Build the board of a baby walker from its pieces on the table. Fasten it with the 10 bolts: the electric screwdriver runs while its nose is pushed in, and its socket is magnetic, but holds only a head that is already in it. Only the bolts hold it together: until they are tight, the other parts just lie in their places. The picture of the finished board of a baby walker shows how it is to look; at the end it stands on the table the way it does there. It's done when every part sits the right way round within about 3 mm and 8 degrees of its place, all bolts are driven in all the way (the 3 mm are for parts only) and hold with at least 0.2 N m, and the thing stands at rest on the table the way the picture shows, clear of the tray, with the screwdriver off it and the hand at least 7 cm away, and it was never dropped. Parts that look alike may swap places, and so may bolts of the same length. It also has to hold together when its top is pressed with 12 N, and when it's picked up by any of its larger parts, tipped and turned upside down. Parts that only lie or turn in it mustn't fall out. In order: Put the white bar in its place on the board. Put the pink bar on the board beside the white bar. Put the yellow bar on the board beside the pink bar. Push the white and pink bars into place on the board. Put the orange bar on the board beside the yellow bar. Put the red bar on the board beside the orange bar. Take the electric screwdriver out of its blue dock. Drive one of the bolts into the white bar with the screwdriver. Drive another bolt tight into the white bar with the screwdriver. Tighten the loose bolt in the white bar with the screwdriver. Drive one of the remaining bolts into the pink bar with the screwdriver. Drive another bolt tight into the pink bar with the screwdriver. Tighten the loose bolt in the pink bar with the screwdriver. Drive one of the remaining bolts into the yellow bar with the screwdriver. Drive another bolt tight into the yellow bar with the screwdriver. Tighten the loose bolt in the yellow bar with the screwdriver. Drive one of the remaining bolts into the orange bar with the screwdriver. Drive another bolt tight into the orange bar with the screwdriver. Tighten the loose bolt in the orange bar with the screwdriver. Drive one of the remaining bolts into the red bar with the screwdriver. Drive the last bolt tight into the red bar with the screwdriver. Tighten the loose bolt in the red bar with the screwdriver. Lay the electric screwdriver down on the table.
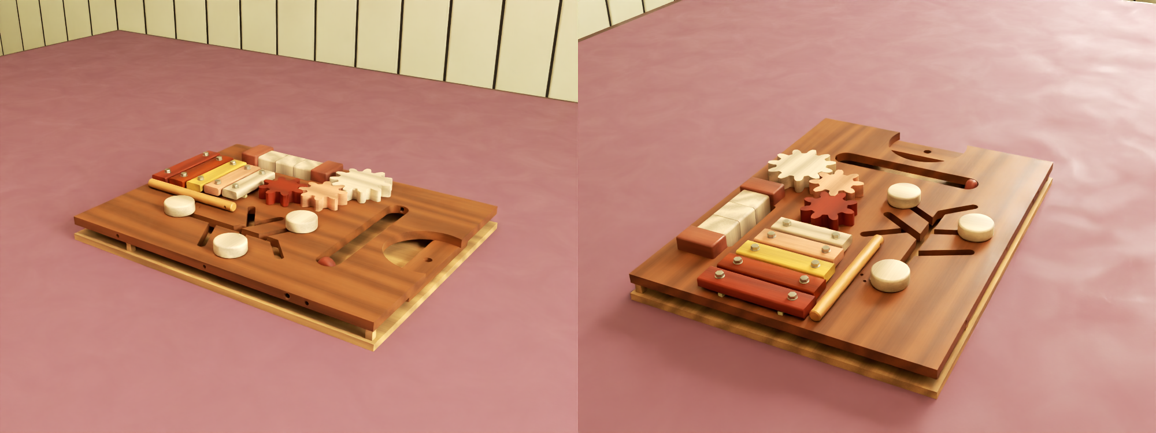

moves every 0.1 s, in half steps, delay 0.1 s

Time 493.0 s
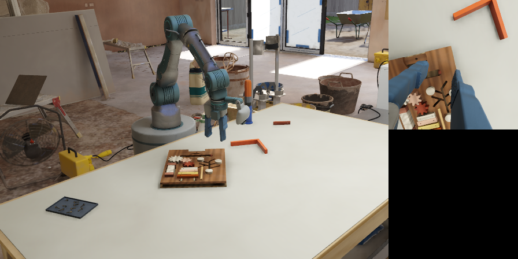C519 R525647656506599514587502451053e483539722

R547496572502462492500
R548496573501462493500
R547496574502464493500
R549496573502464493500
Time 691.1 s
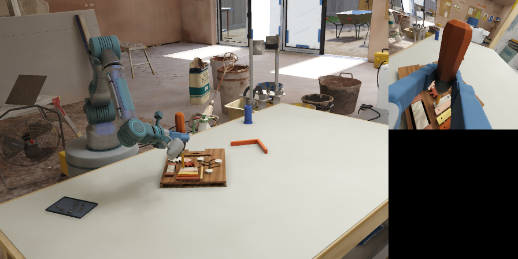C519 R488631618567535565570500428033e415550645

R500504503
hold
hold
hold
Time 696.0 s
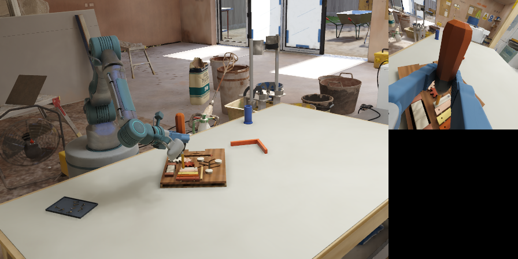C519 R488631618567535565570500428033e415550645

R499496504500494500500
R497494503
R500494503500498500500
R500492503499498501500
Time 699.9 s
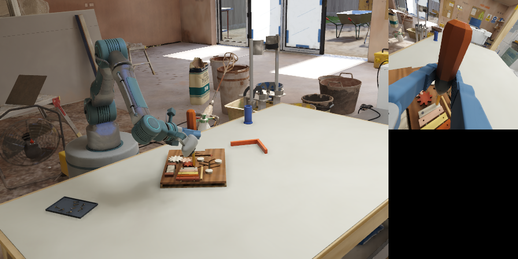C519 R499628618565535568572500431033e421553644

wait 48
R500498503
R500500503
R500502503
hold
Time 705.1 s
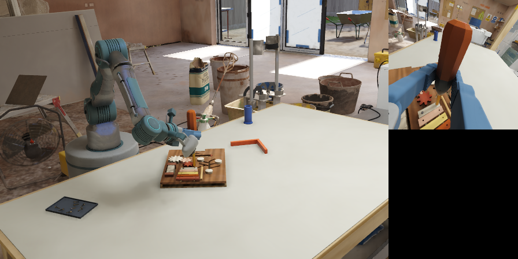C519 R499629618565535568572500431033e421553644

R499500501
R499500501
hold
hold
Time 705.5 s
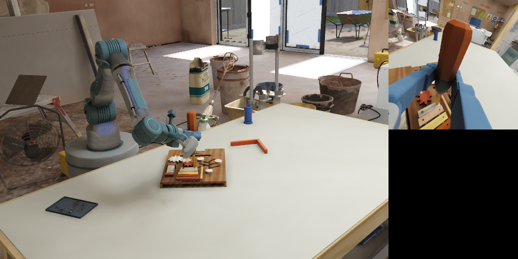C519 R499630618565535568572500431033e421553644

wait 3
R500498503
R500502503
R500506503
R500506503
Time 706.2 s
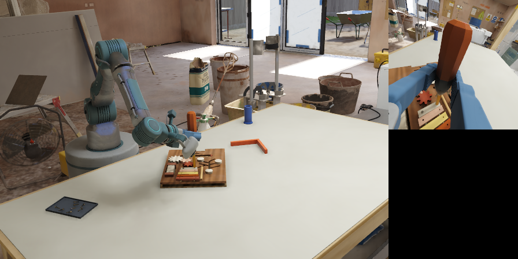C519 R499630618565535568572500431033e421553644

hold
hold
R498504504
hold
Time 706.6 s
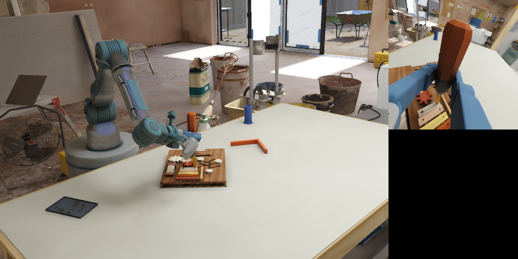C519 R499631618565535568572500431033e422554643

R497502503
R499502501
hold
hold
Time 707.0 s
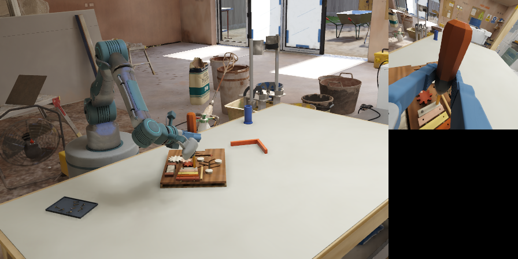C519 R499631618565535568572499431033e421554643

R500504503
hold
hold
hold
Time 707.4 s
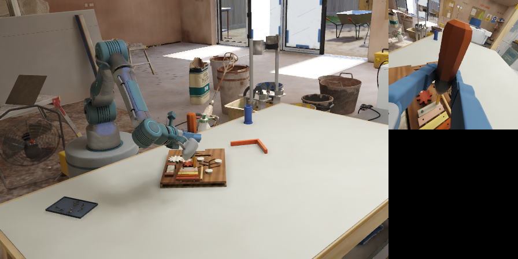C519 R499631618565535568572500431033e422554643

hold
R500504503
hold
hold
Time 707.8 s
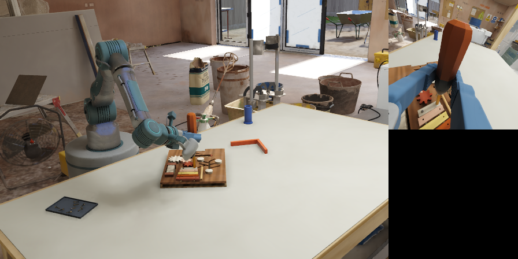C519 R499632618565535568572500431033e422554643

hold
hold
R500504503
hold
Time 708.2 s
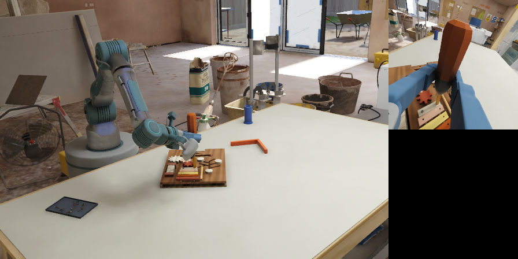C519 R499632618565535568572500431033e422554643

hold
hold
R498504504
hold
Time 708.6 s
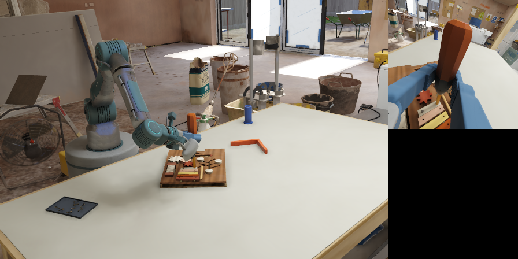C519 R499632618565535568572500431033e422554643

hold
hold
R499504501
hold
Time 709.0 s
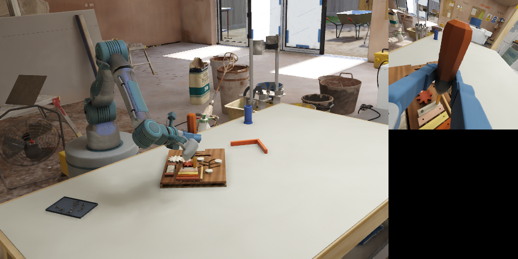C519 R499632618564535568573499431033e422554643

hold
hold
R500504503
hold
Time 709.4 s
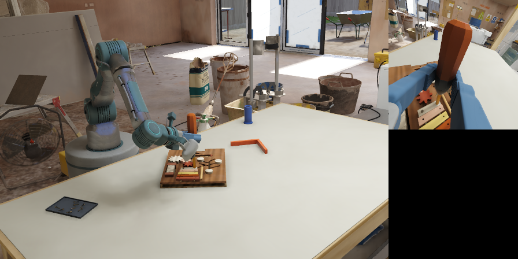C519 R499632618565535568572500431033e422554643

hold
hold
hold
hold
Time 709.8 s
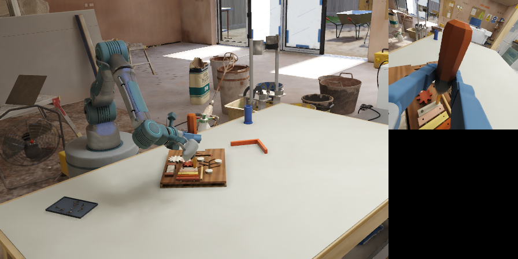C519 R499632618565535568572500431033e422554643

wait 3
R498506504
hold
R500504503
hold
hold
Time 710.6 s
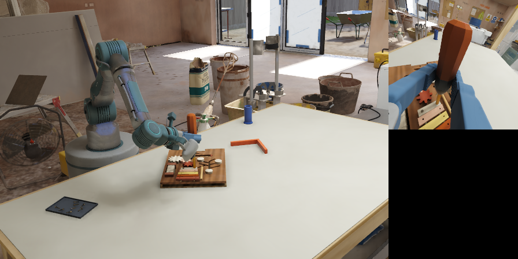C519 R499632618565535568572500431033e422554643

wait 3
R498502504
R498498504
R498496504
R500496503500498500500
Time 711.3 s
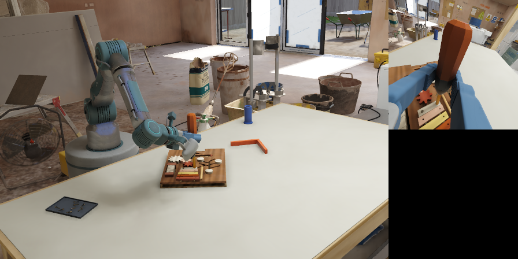C519 R499632618565535568572499431033e422554643

R500496503
R498498504500496500500
R498496504500496500500
R500496503500496500500
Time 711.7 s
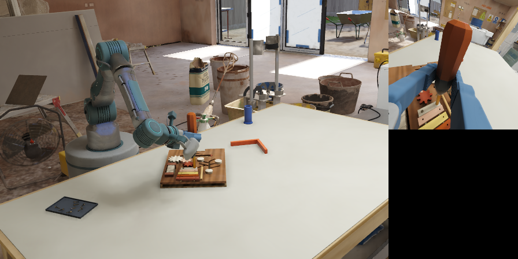C519 R499631618563535569574499433033e422554643

R500494503
R500492503
R499490501
R498488501
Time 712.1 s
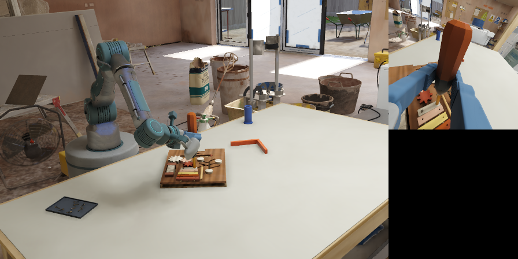C519 R499631618562535570575499434033e422554643

R498490501
R500494503
hold
hold
hold
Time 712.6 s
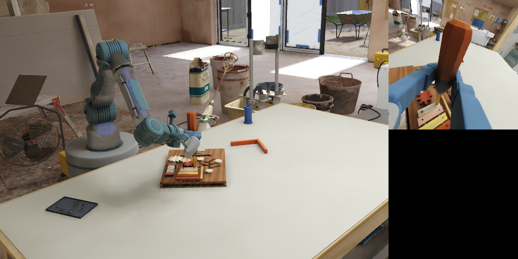C519 R499630618562535570575499434033e422554643

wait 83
R498494501
R498490501
R500486503
R500486503
R492480499
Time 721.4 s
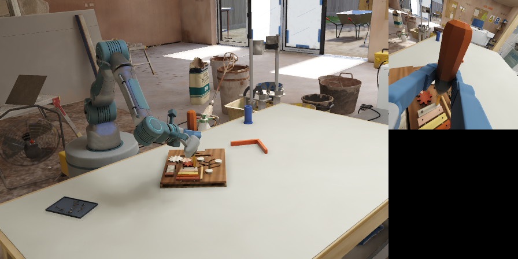C519 R499629618562535570575499434033e422553644

R483472493500502500500
R460474482500506500500
R434486471501510501500
R414494459501512501500
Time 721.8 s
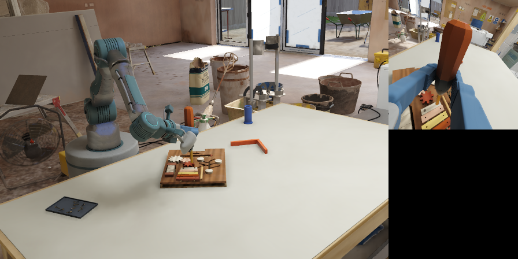C519 R493625615564535568573499431033e416551644

R407496456499512501500
R408496454499514501500
R407496456499514501500
R407496454500512503500
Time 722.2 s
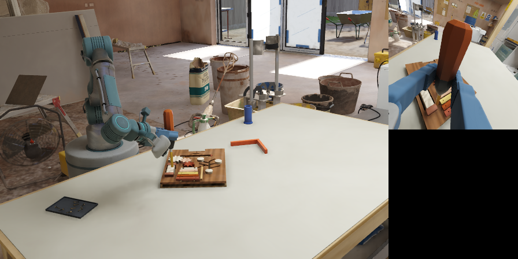C519 R476624606570536562566499425033e408549643

R407496455500512503500
R408496455500514500500
R408496455500514500500
R407496455499512502500
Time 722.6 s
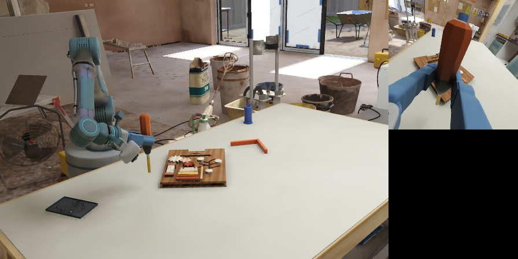C519 R453624595577536553557500418033e394550640

R407498456499512502500
R407498456499514502500
R407496457500514500500
R406496455499514502500
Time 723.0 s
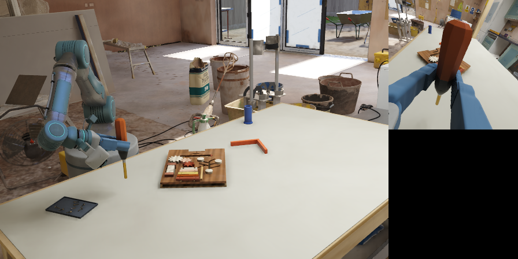C519 R433624585581537545549500413033e383552637

R405498453499514502500
R407498453500514500500
R408498456500514500500
R408502456499514502500
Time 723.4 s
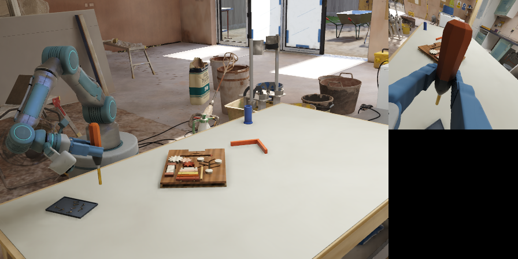C519 R415624575585538537541500409033e375556634

R406508456499514502500
R413520460500514500500
R424532464500512500500
R449540477500510500500
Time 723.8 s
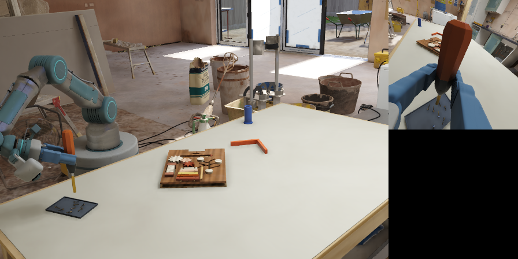C519 R395627566588538529531500405033e364564631

R474542488499508502500
R492528498
hold
hold
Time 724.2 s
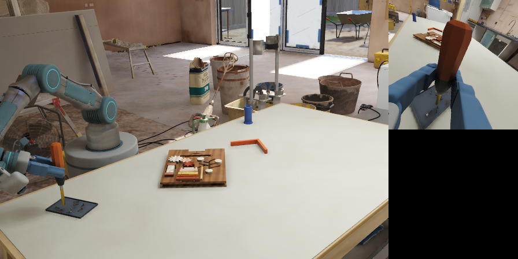C519 R388635562589539523526499403033e359569628

hold
hold
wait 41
R499498502
R499498498
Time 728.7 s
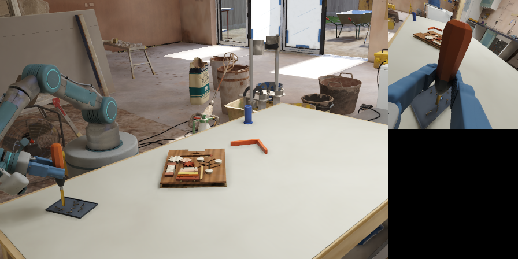C519 R388636562589539524526499403033e359570628

R497500495
R497498497
R498500499
R500500500
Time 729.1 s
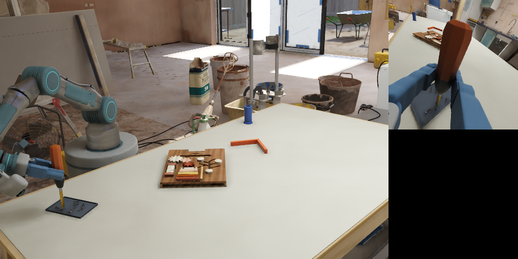C519 R387636561589539524526499403033e359571627

R500502500
R499500502
hold
R499498504
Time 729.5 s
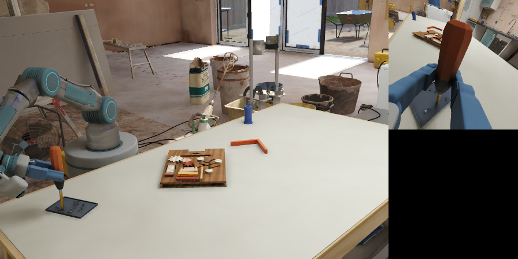C519 R387637560589539524526499403033e359572627

R499498502
R499500502
hold
hold
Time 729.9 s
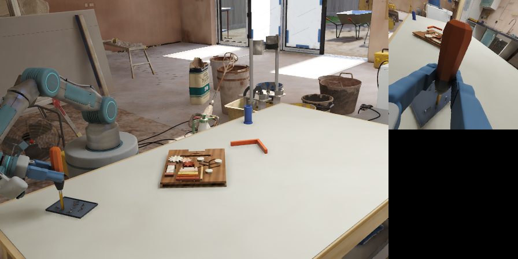C519 R387638560589539524526499403033e359572626

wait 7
R501496504
hold
hold
hold
R502496507500510500500
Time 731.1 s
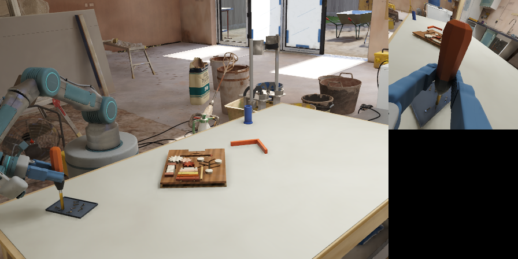C519 R387638560589539523526499403033e359572626

R503496513500524500500
R502496519500532500500
R499496518500536500500
R498496518500538500500
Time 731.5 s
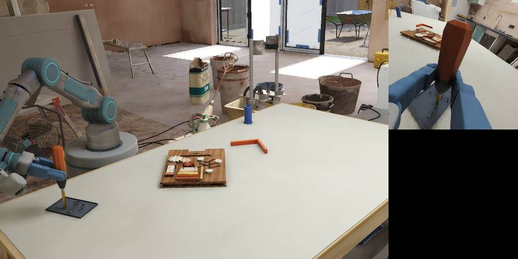C519 R388638563592539503504499400033e358561635

R497496520502538500500
R495496520502538500500
R494496521500536500500
R492496522500536500500
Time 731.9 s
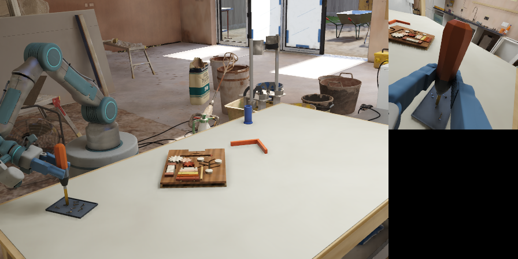C519 R387638566590538480479500402033e359552643

R491496521500538502500
R488498521503538501500
R488496522500536500500
R487496522500534500500
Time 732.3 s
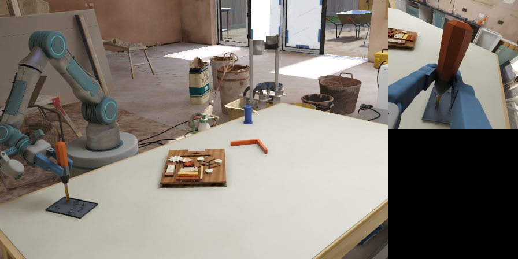C519 R384638571579538453449499414033e362541657

R486498524500532500500
R485498525502520499500
R488496524503508500500
R493496514501502502500
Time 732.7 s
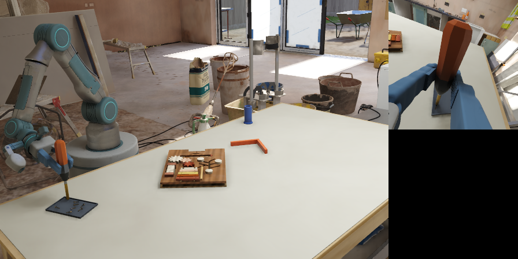C519 R381638575571539441436500423033e363537663

hold
R500498503
hold
hold
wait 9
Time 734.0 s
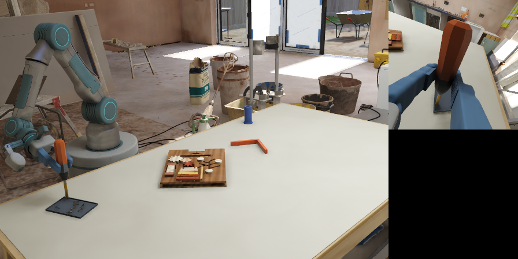C519 R381638576570539441436500423033e363537664

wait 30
R501496504
hold
R502496506
R502496506
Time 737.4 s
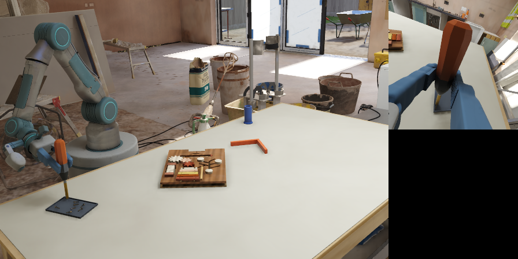C519 R381638576570539441436500424033e364537664

R502496506
R502498506
hold
R501496504
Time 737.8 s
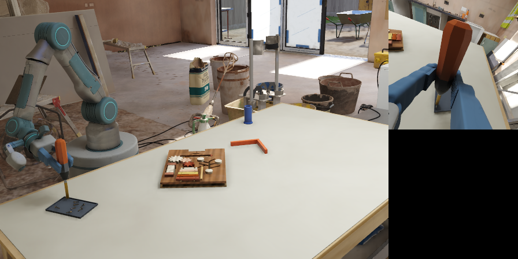C519 R381638576570539440436499424033e364536664

hold
hold
hold
hold
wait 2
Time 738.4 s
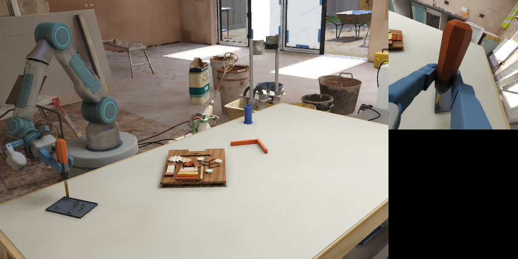C519 R381638576570539440436499423033e364536665

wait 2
R500494503
R501488502503500500500
R506482501504500505500
R513484494509500511500
R524492485517498520500
